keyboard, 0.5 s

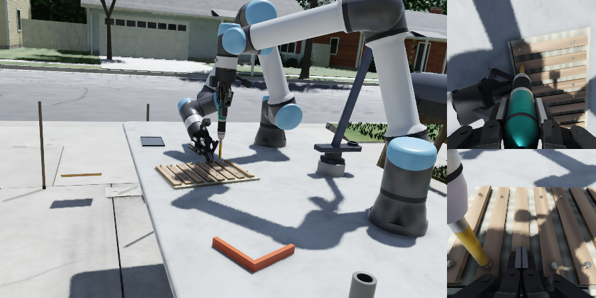R -23 407 1362, 40 52 -75, -88 0 -47, 0. L 14 231 1372, -1 100 0, 31 1 -95, 30. Camera 443, 2 26 96, 100 -7 0

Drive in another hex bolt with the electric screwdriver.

L> a2 f15 s1 x10
